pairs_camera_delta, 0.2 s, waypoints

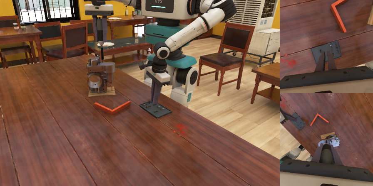R -197 -273 1095, -1 90 43, -98 -10 19, 30. L 70 37 1049, -8 84 54, -47 -51 72, 10. Base. Camera 553, 1 -90 -44

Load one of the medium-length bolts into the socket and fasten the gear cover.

R: position x=+0 y=-1 z=-1 grip=-30 | L: position x=+11 y=+17 z=-9 rotation rx=-4.0 ry=-3.2 rz=-7.1 grip=+5 | base forward=+0 left=+0 turn_left=+0.0
